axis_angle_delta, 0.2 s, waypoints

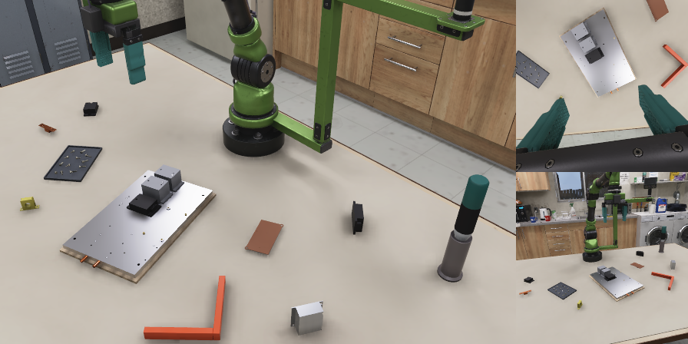R 401 96 374, 0 0 -100, -6 100 0, 94. Camera 781 890 757, -54 -60 -59, -74 67 0

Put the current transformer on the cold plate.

position: 1.7 -2.2 0.3; rotation: 0.00 0.00 1.00 8.0; gripper: 7.5
